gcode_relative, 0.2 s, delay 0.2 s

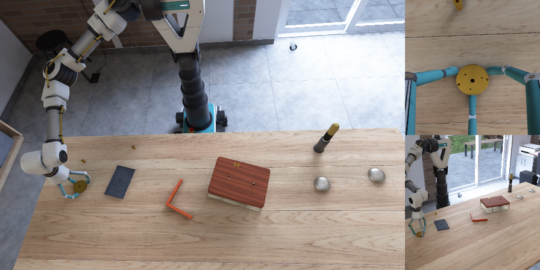R 603 -520 771, 0 0 -100, 53 85 0, 64, tips 0 -38 199, 33 19 199, -33 19 199. Base. Camera 937 162 1808, -49 -8 -86, -2 100 -9

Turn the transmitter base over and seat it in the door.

G91 G1 X-0.7 Y0.8 Z-0.8 A0.0 B0.0 C0.0 S42.6
M100 (thumb) 0.0 0.9 -0.1
M100 (index) -1.5 -0.2 0.3
M100 (middle) 1.9 -1.2 -0.2
